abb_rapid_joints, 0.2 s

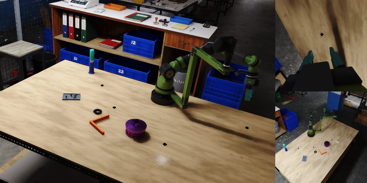R joints 3 -55 101 74 23 95 -49, -369 373 193, -3 18 -98, 81 58 8, 56. Camera 853 1462 948, -36 -80 -47, -93 36 10
MoveAbsJ [3.5,-55.1,101.3,73.5,23.2,95.4,-48.7], vmax, fine, tool0;
g_MoveTo 56.0;

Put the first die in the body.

MoveAbsJ [11.6,-58.9,109.2,68.2,23.8,95.3,-57.6], vmax, fine, tool0;
